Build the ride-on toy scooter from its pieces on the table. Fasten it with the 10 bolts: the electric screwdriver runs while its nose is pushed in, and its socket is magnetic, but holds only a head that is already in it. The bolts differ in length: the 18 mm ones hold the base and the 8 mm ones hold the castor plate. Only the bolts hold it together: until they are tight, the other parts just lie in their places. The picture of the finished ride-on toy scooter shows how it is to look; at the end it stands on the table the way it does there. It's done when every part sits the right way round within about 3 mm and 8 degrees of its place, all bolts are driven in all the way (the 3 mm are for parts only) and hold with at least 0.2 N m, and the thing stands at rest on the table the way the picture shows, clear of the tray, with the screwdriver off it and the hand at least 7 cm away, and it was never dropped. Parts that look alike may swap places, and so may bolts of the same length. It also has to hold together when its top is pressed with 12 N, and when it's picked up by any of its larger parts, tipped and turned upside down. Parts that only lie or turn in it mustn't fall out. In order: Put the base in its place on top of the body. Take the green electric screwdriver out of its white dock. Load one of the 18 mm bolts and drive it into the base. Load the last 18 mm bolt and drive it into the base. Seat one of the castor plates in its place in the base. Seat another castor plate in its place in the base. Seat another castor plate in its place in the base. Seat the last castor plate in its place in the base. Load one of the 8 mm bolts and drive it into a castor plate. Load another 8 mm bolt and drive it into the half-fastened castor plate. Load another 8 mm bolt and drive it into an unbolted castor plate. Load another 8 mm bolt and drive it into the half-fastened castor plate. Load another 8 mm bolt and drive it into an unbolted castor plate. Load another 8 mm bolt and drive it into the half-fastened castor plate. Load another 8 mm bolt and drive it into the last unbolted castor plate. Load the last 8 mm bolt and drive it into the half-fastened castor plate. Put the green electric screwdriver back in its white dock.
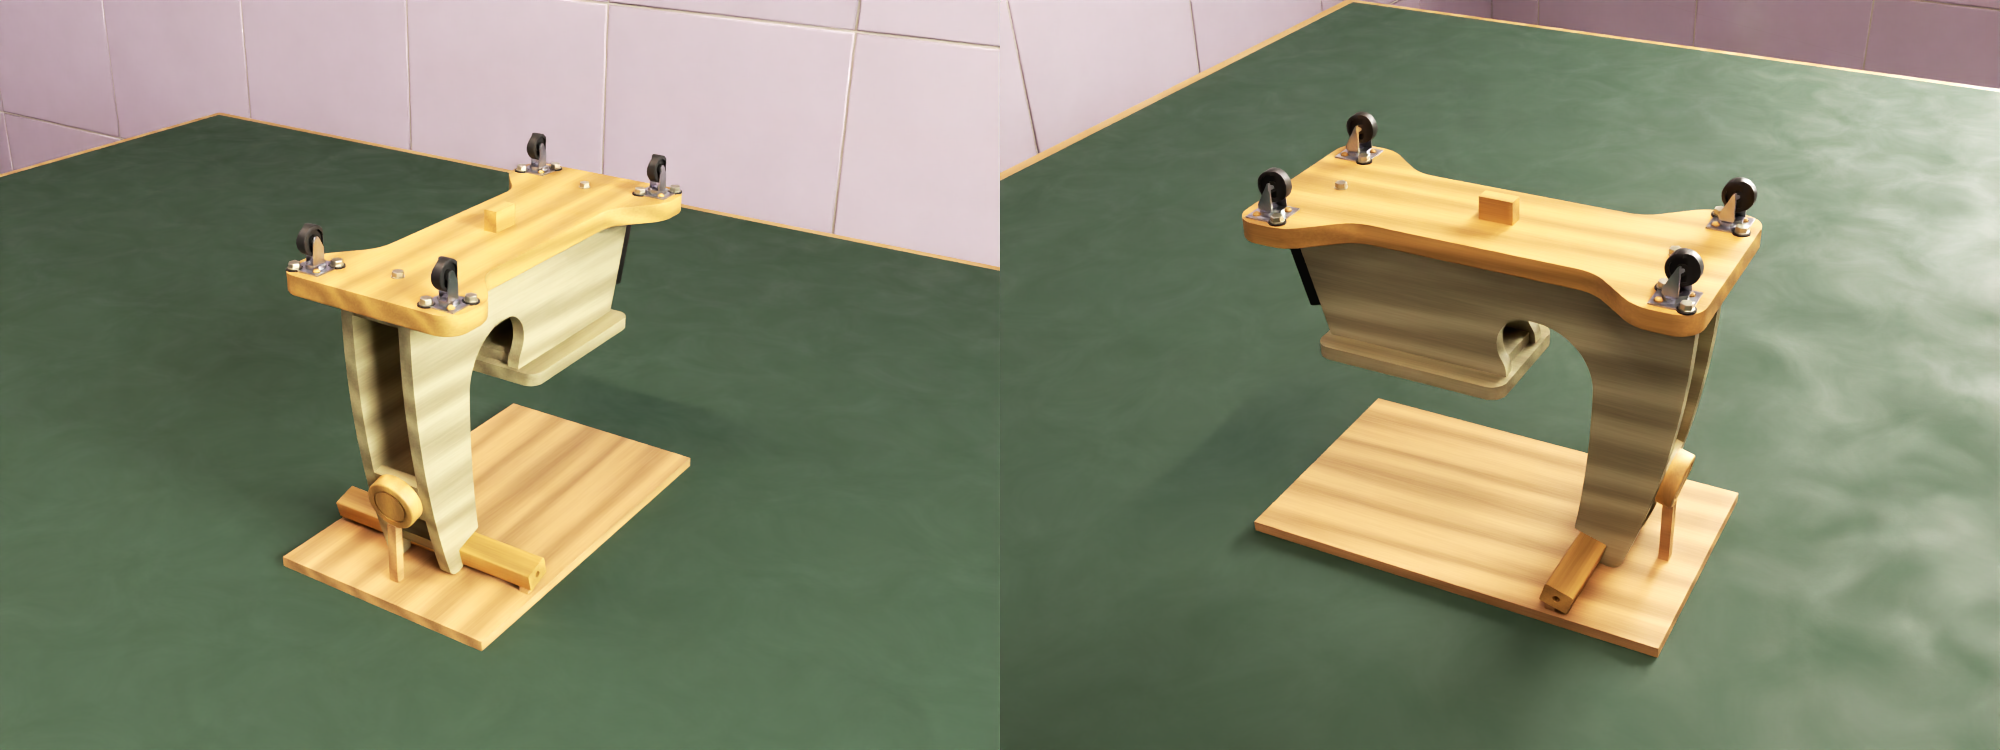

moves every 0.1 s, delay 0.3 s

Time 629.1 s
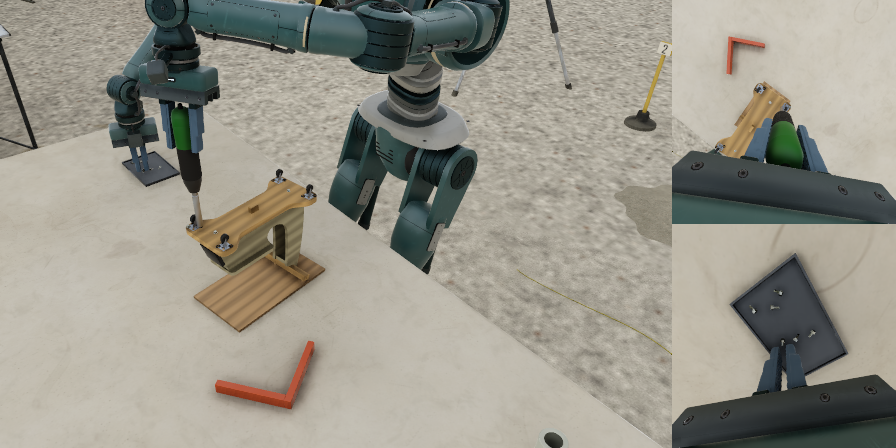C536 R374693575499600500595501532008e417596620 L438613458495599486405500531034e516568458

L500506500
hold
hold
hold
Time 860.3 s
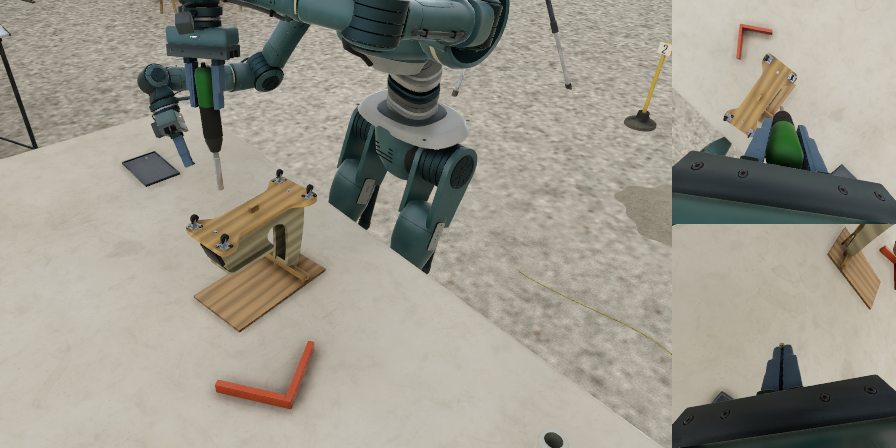C536 R414678553538579453500449414002e453646621 L444607484497598478405504531034e513561462

R538481464503520461500 L495504548504500501500
R537482466503516462500 L497504539
R534485468503512465500 L499506525502500500500
R526490474502508474500 L500506512
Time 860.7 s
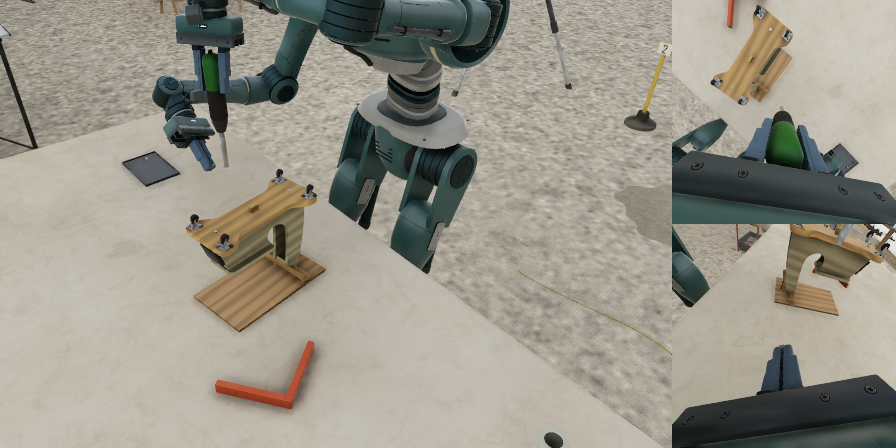C536 R430670537553553434445462426002e464652613 L442610507497598483405502531034e505562470

R516495482501504488500
R508499491
hold
hold
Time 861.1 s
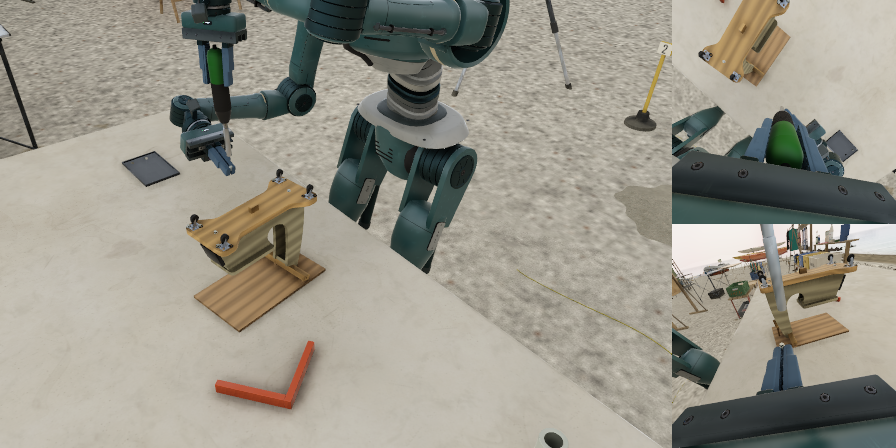C536 R444663523559527424422498438002e475656604 L442612519496599486405501531034e500563475

R500500500 L500499500
hold
hold
hold
hold
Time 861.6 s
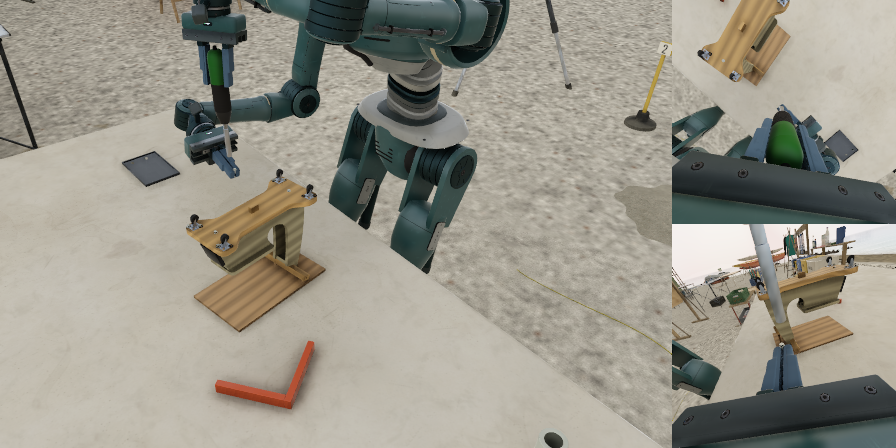C536 R446663520559526424421500439002e477656602 L442612519496599486405501531034e500563475

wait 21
R500499500
R499495499
R497490498
R497487498
R497487499
R498488499
R499491500
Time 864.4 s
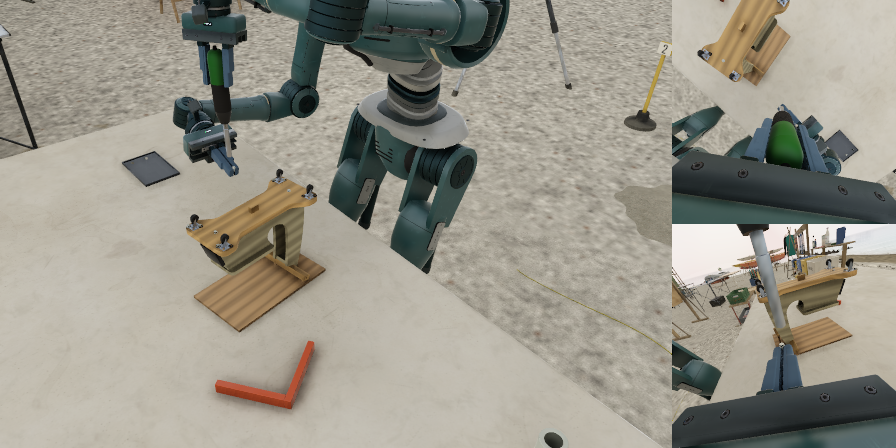C536 R445660520559526424421500439002e475656602 L442612519496599486405501531034e500563475

R500495500
R500498500
R500499500
hold
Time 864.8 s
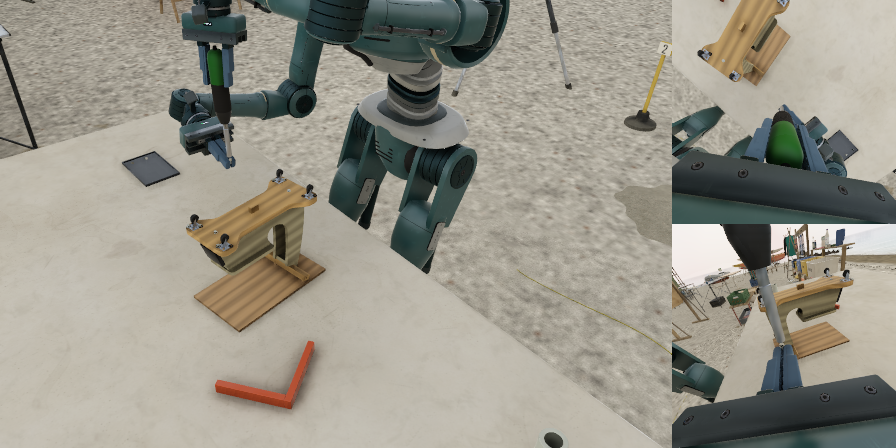C536 R444656520559526424421500439002e474655601 L442612519496599486405501531034e500563475

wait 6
R500499501
R500498500
R500497500
R500496499
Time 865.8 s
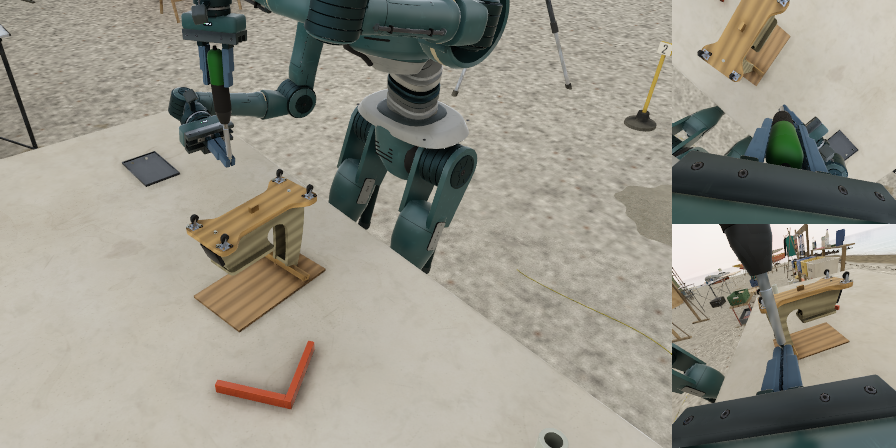C536 R444655520559526424421500439002e474655601 L442612519496599486405501531034e500563475

R499496500
R499495500
R499494500
R500494500498500498500
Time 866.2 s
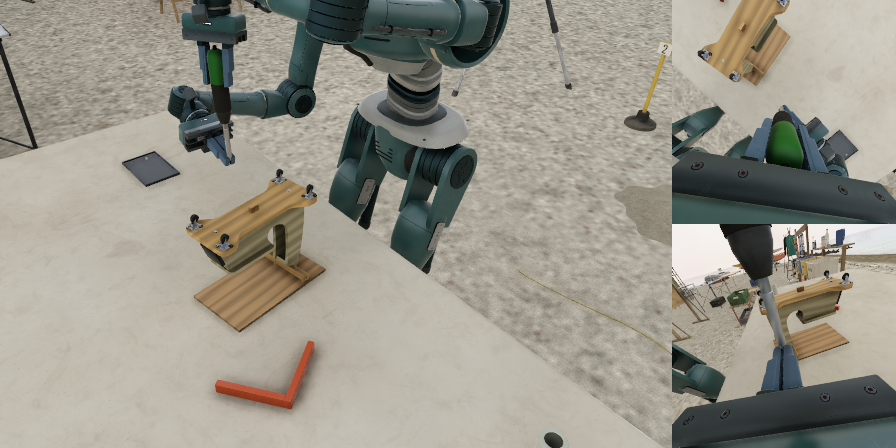C536 R444654520559527424421500439002e474655601 L442612519496599486405501531034e500563475

R500494499494500495500
R501494499491500492500
R501495499489500492500
R501496499489500492500
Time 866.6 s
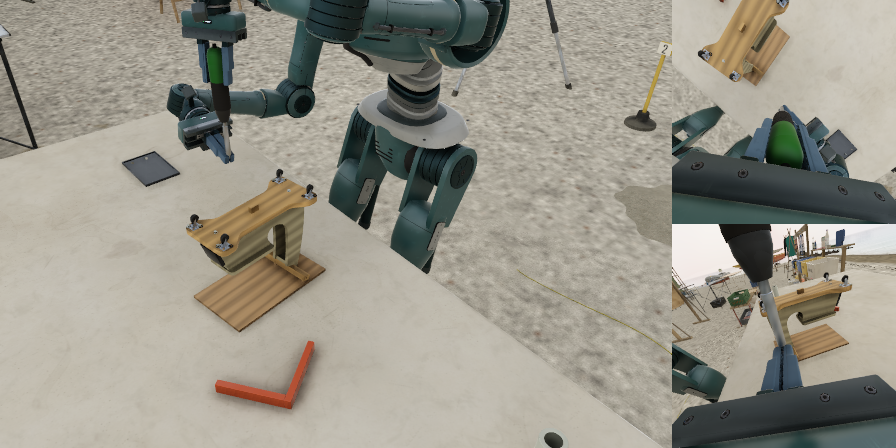C536 R444653520560523423421501439002e474655600 L442611519496599486405500531034e500563475

R500497499489500492500
R500497499491500493500
R500497499495500496500
R501499500
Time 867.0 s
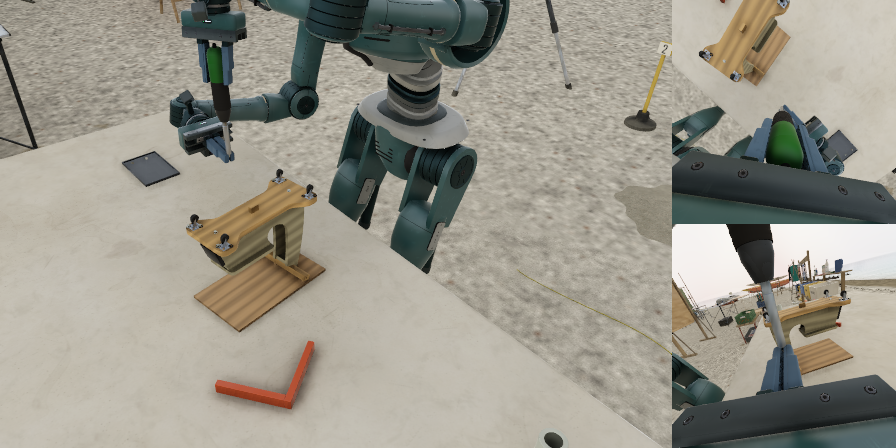C536 R444652519561507421421501439002e476655599 L442611519496599486405501531034e500563476

R501502500
R501503500
hold
R500500500
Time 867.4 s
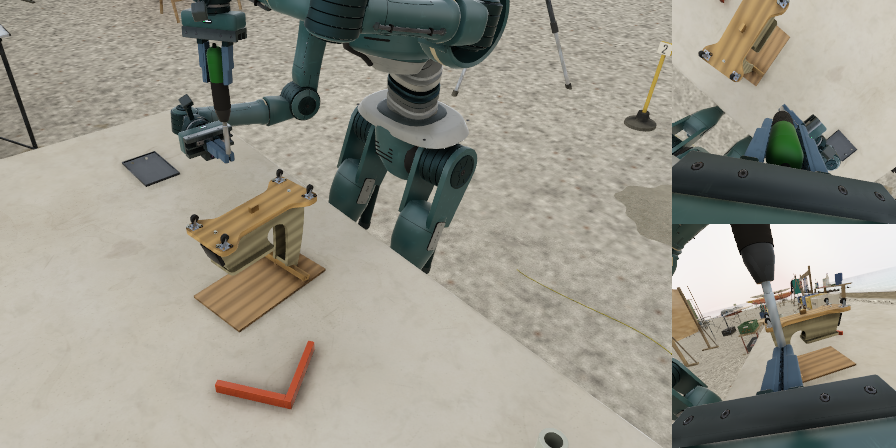C536 R444652519561500421421500439002e477656598 L442611519496599486405501531034e500563475

hold
hold
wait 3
R500499500499500499514
R500499500499500499513
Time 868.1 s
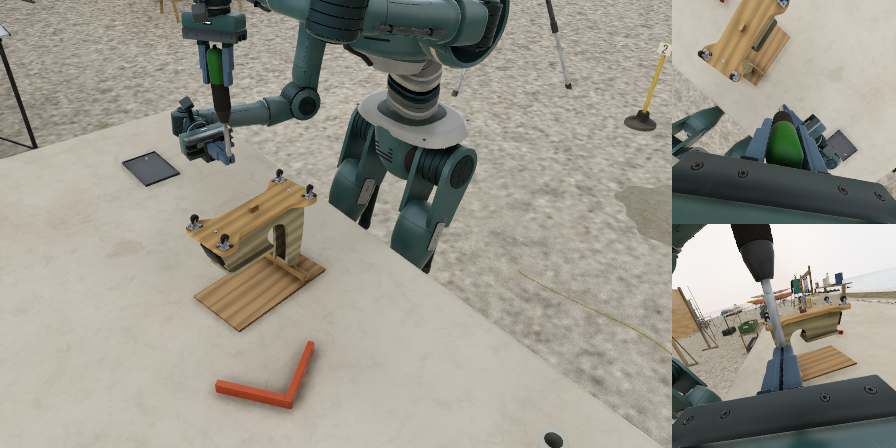C536 R444653519561500421421500439002e477656598 L442612519496599486405501531034e500563475

hold
hold
hold
R499502502
R497502504
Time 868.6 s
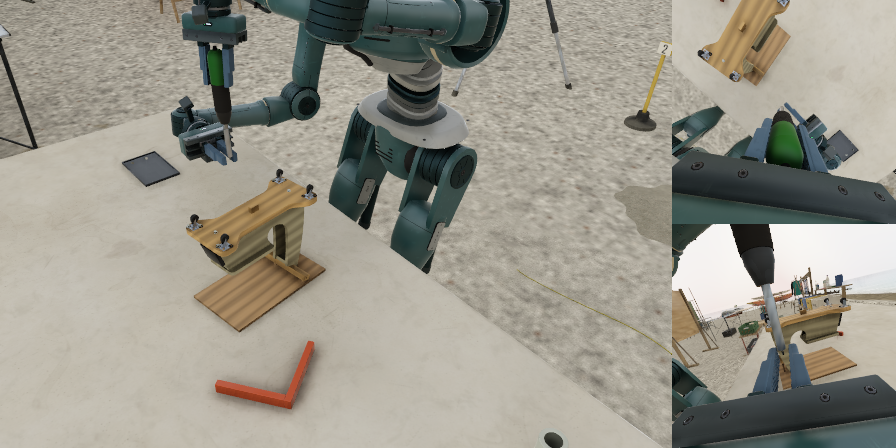C536 R444653519561498421421500439015e477656598 L442613519496599486405501531034e500563475

R496502506
R495502506
R496501505
R498500502e496500505
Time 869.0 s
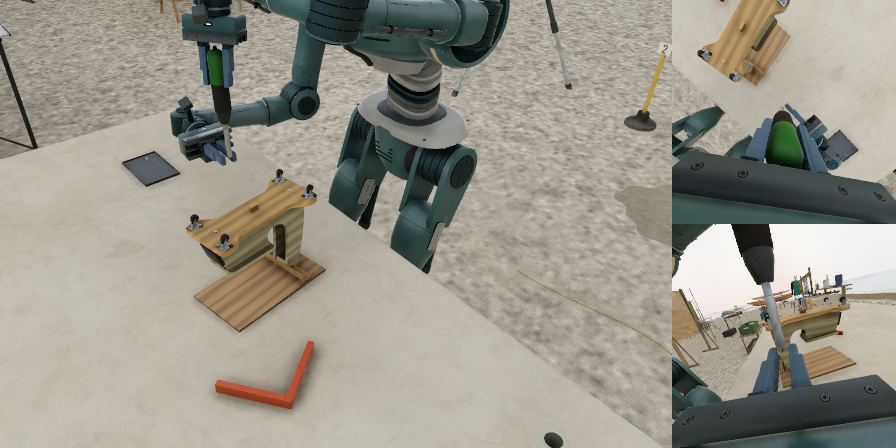C536 R444653520561498421421500439015e477656598 L442613519496599486405501531034e500563475

hold
hold
hold
hold
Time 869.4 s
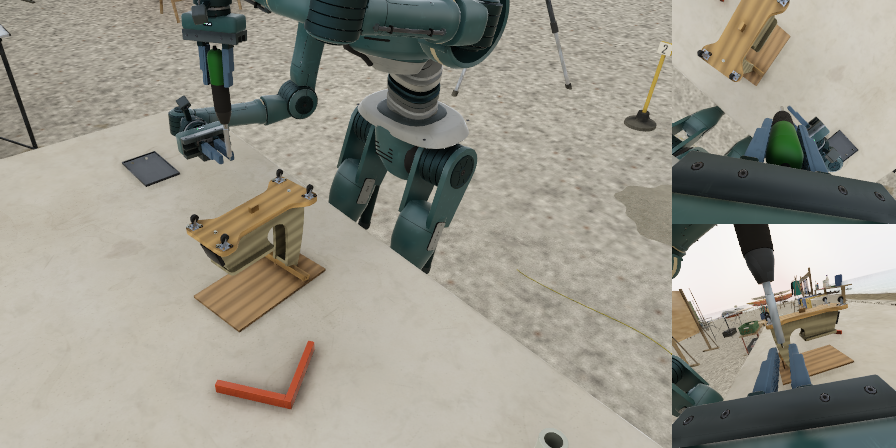C536 R442654522561498421421500439015e475655600 L442613519496599486405501531034e500563475

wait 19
R499501502 L501497500
R496502506 L502492498
R490504513501500502500 L504488491
R481508521505500509500e479496522 L506489477
R472514528509499515500 L508492463
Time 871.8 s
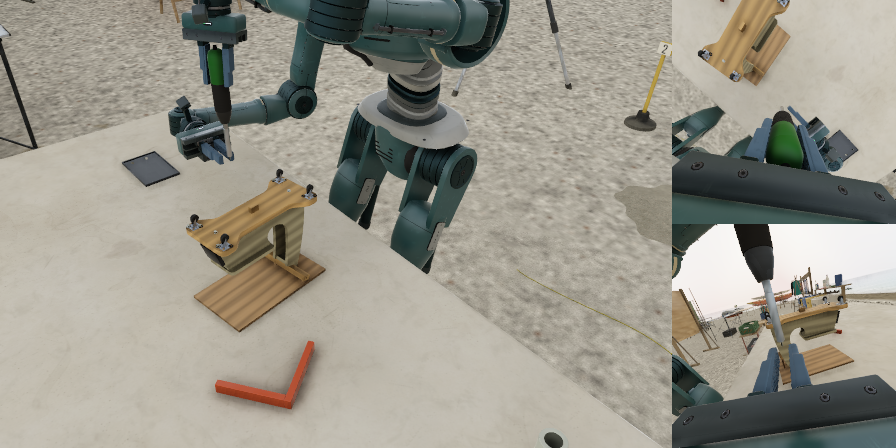C536 R442654522561498421421501439015e475655600 L442612519496599486405501531034e500563475

R467519533511498520500 L509493452
R464521535512498522500e468488529 L510492448
R462521536513497523500e465483534 L510493448e527497477
R461520537514496523500 L509493450
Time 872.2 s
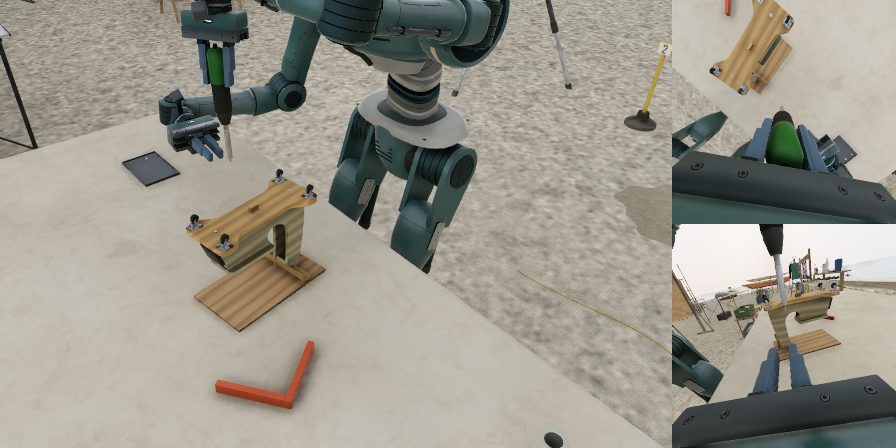C536 R433659532561515422422494438015e468654608 L444608508496599486405501531034e505562470

R461519538514495523500 L509494449
R462518539514494523500 L509494448
R462518539515494522500 L509493449
R461518538515493521500 L509491450
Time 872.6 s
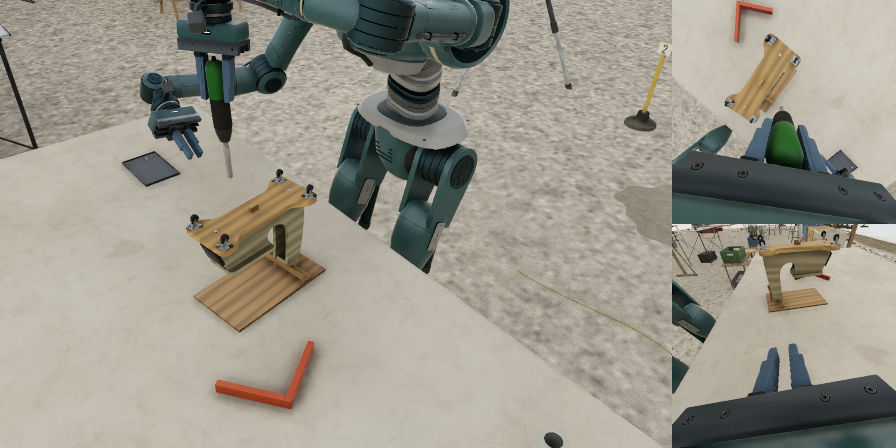C536 R415668550552553433431481430015e452645623 L448605483496599486405501531034e518562457

R462517537515492521500 L509490450
R463516536516492521500 L508491450
R461516538517492520500 L508494454
R459515539517491519500 L507498462
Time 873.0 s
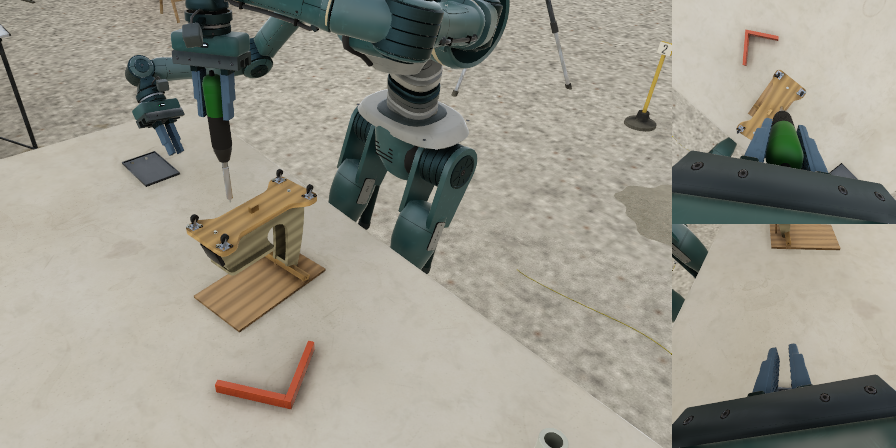C536 R401675565540577451443479421015e445639628 L451603463496599486405501531034e525562453

R460514539517491518500 L504504477
R463514536517491518500 L502508489
R468518530516491516500
R476521522514493512500
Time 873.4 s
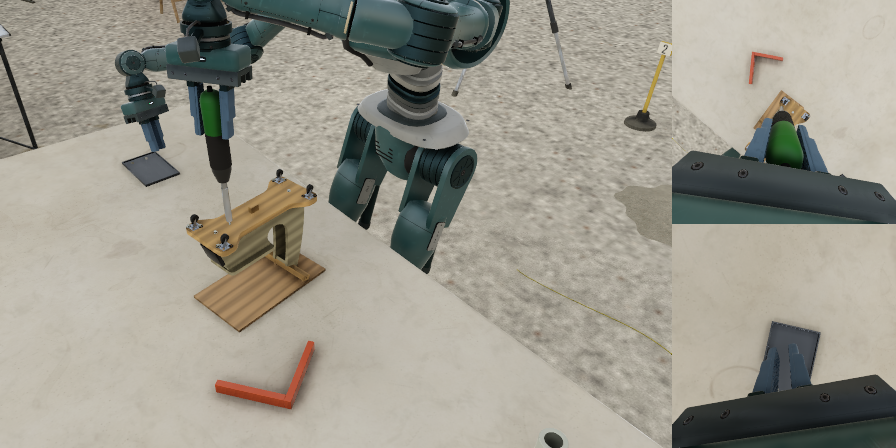C536 R385682582520595477459486410015e439632632 L454602445496599486405501531034e529563451

R487519511508496506500
R496515503
R500508499500500501500
hold
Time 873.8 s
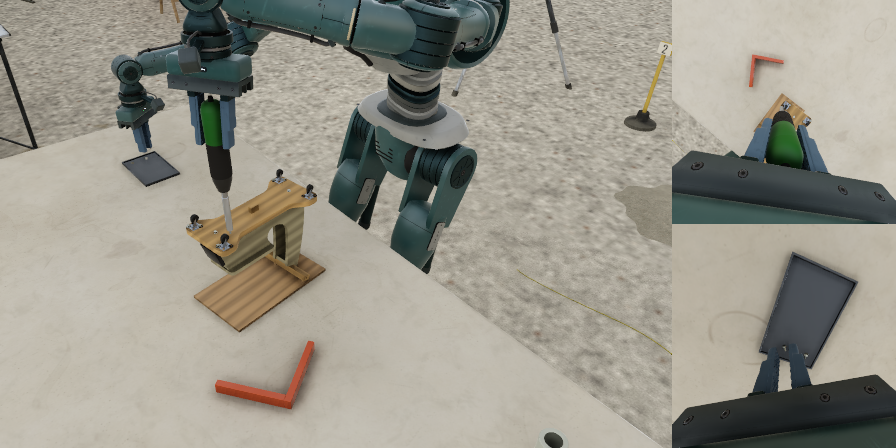C536 R372690594502600500472501404015e436629632 L454604443496599486405501531034e530564450

hold
hold
hold
hold
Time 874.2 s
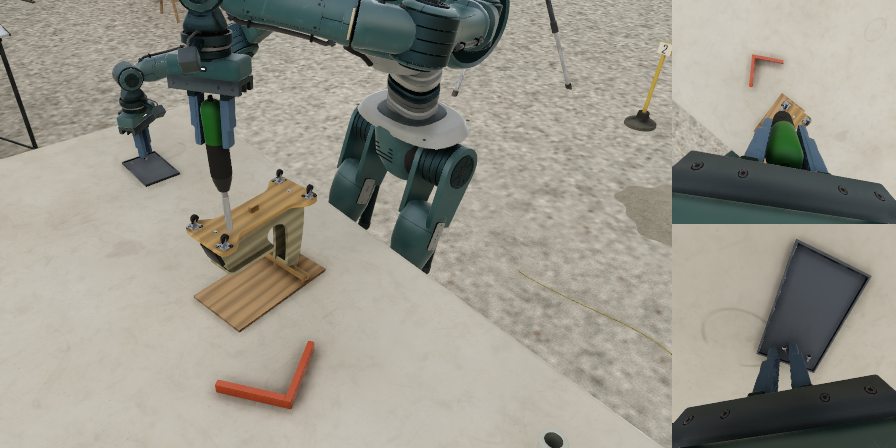C536 R372692594501600500472501404015e436629631 L454604444496599486405501531034e530564450

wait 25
L500500500
L499503500
L498505500
L498505500
L499505501
L500505501
L500505500
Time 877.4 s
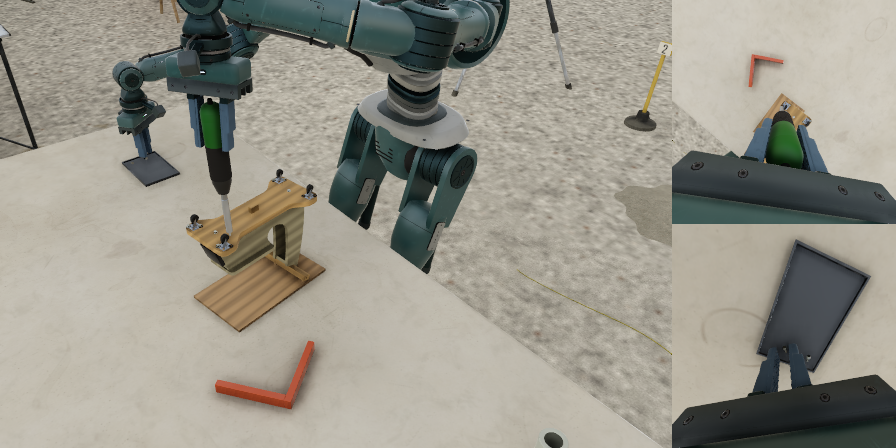C536 R372692594501600500472501404015e436630631 L454605443496599486405501531034e530565450

L500504500
L501504500
L501504501
L500505500
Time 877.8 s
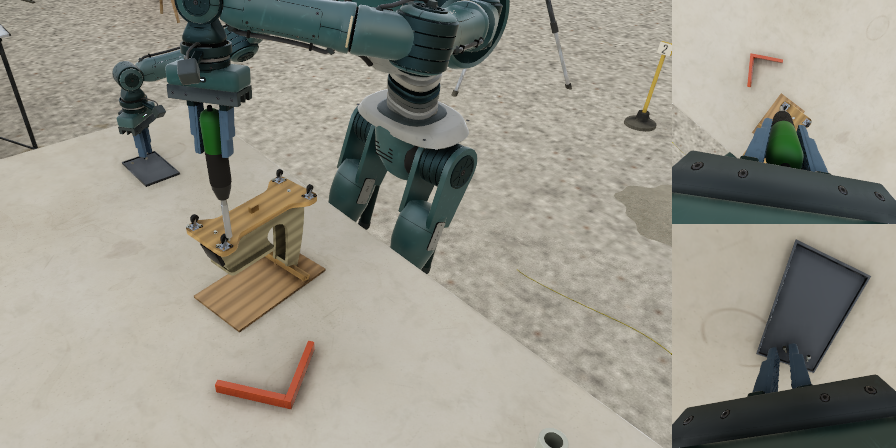C536 R372692594501600500472501404015e436630631 L453608444496599486405501531034e530566450

L499505500
L500505500
L500504500
L500505500
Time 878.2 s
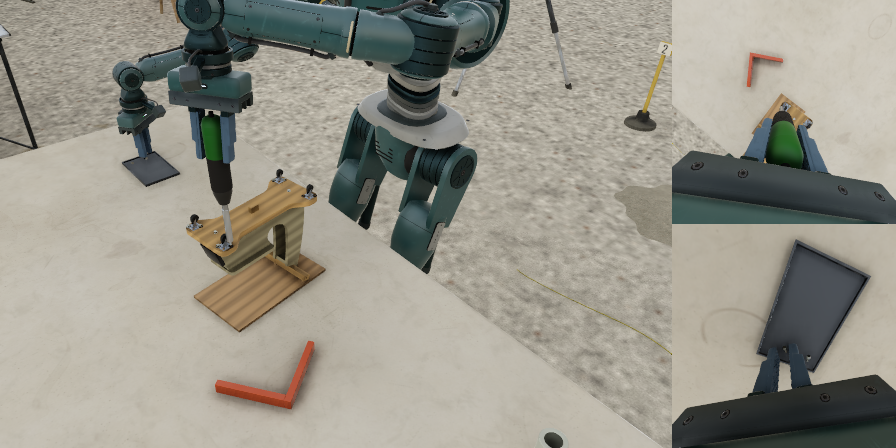C536 R372692594501600500472501404015e436630631 L453610444496599486405501531034e530567449

L500499500
hold
hold
hold
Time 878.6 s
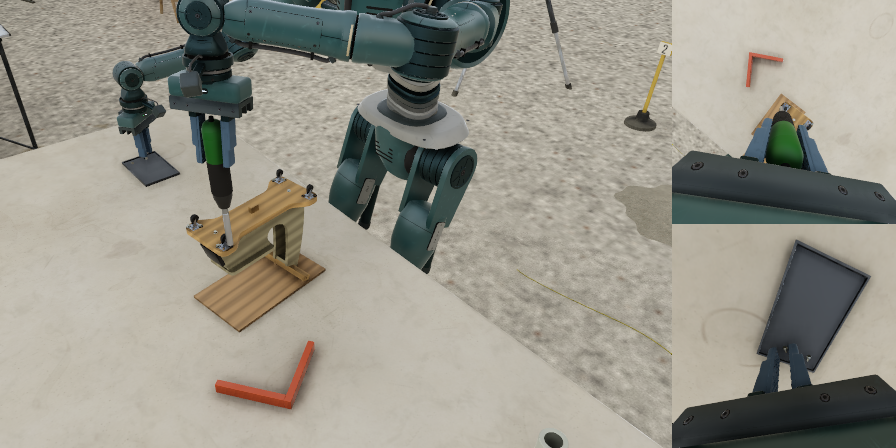C536 R372692594501600500472501404015e436629631 L453612444496599486405501531034e530568449

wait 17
L500499501
L500498501
hold
L501499501
L501500501
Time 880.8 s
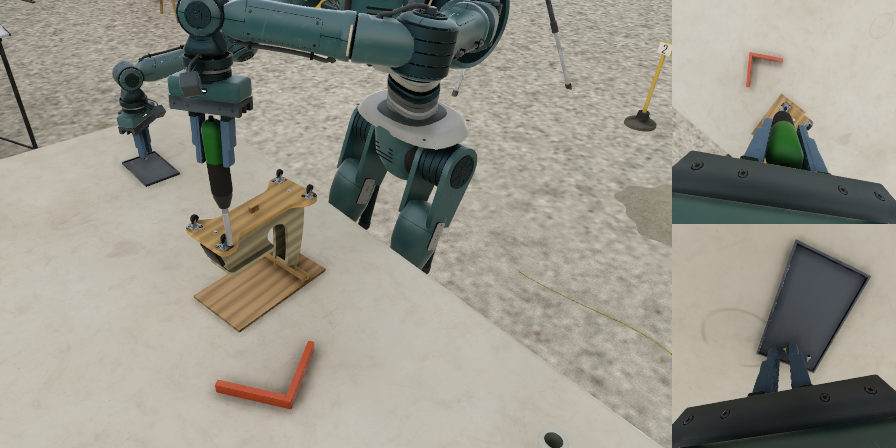C536 R372692594501600500472501404015e436630631 L453612444496599486405501531034e530568449

hold
hold
hold
hold
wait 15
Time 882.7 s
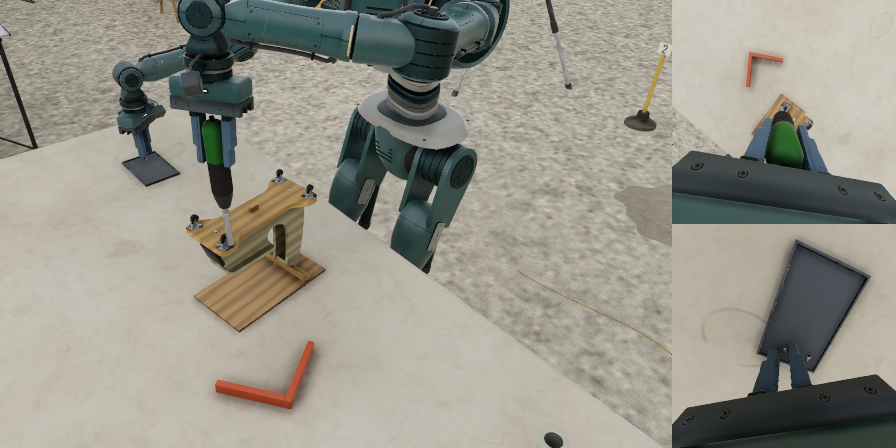C536 R372692594501600500472501404015e436630631 L453612444496599486405501531034e531568449

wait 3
L500503500
L500506500
L500507500
L500506500
hold
L500506500
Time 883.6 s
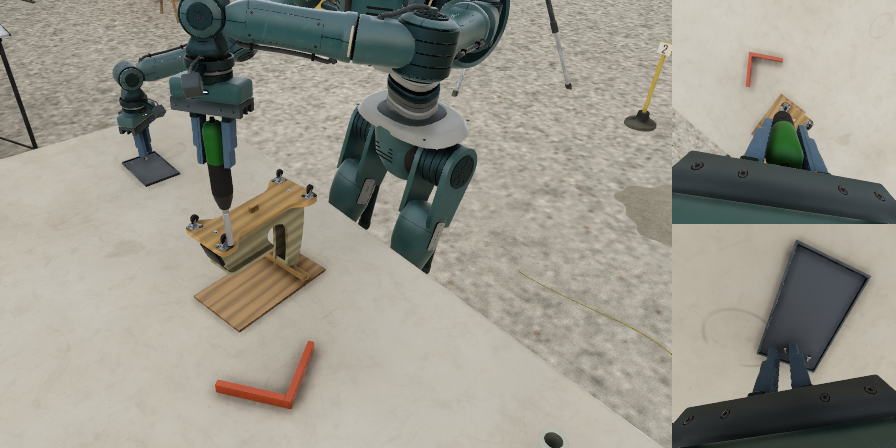C536 R372692594501600500472501404015e436629631 L453612444496599486405501531034e531568449

hold
hold
L500506500
hold
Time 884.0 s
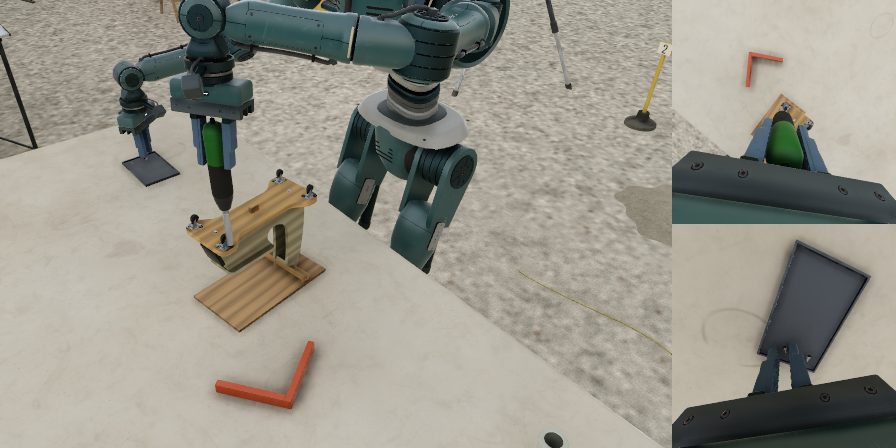C536 R373692594501600500472501404015e436629631 L453613444496599486405500531034e531568449

L500506500
hold
L500506500
hold
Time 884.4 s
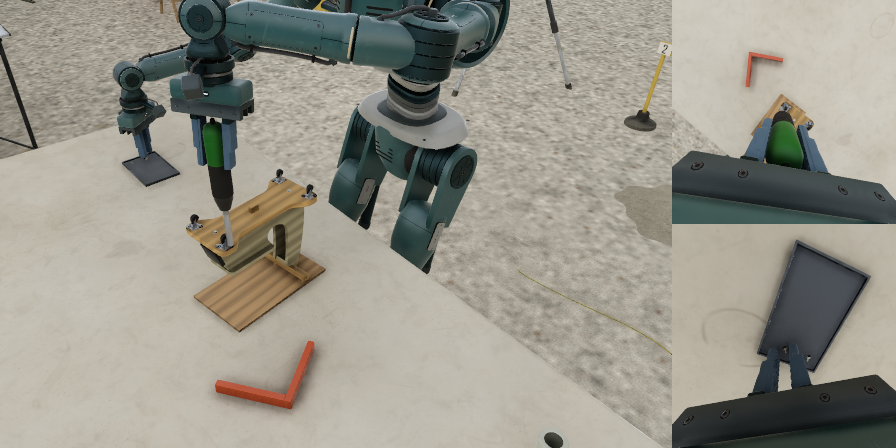C536 R373692594501600500472501404015e436630631 L453613444496599486405500531034e531568449

L500506500
hold
L500507500
hold
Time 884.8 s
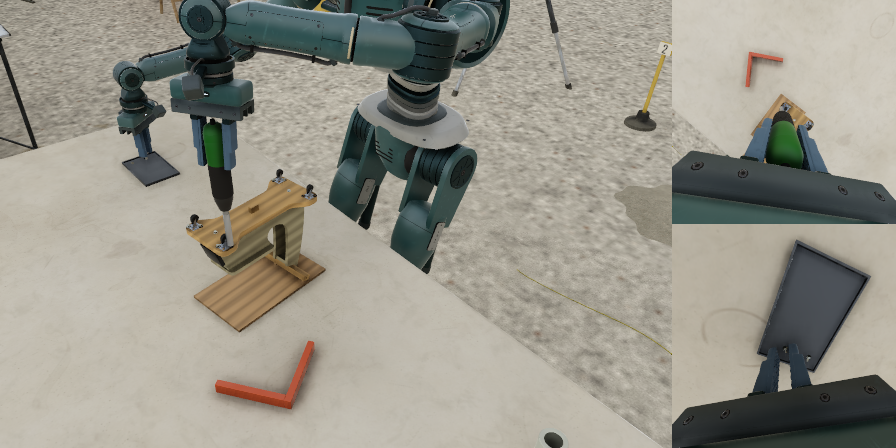C536 R373692594501600500472501404015e436630631 L453613444496599486405501531034e531568449

hold
hold
hold
hold
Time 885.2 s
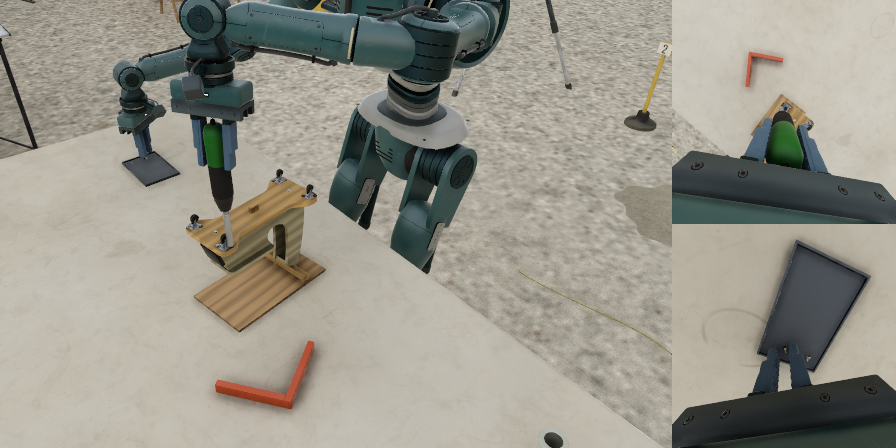C536 R373692594501600500472501404015e436630631 L453613444496599485405500531034e531568449

hold
hold
hold
L500506500
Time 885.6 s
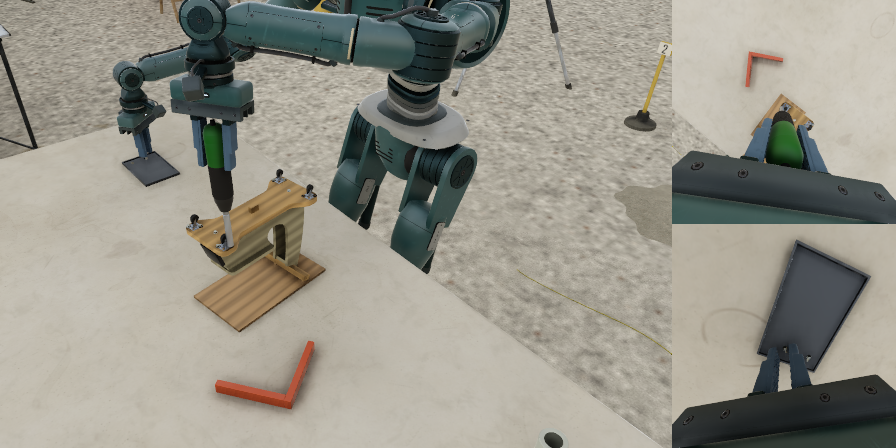C536 R373692594501600500472501404015e436630631 L453613444496599486405500531034e531569449

hold
hold
hold
hold
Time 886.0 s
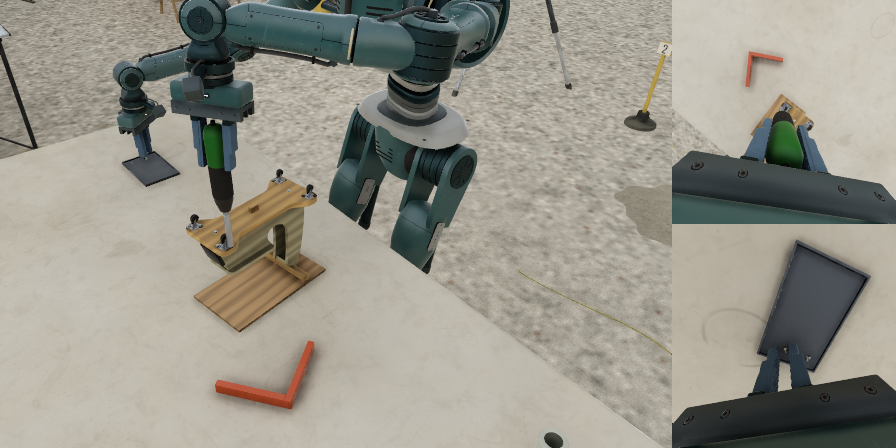C536 R372692594501600500472501404015e436630631 L453613444496599486405500530034e531569449

Le499516498
Re500500500
Le500508499
hold
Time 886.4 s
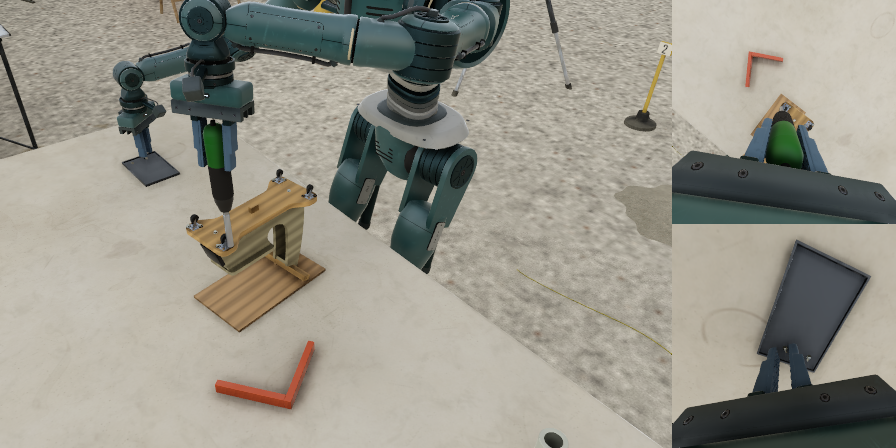C536 R372692594501600500472501404015e436629631 L453613444496599486405500531034e531569449

hold
L501503500
L502499501500501500500
L504499502499501502500
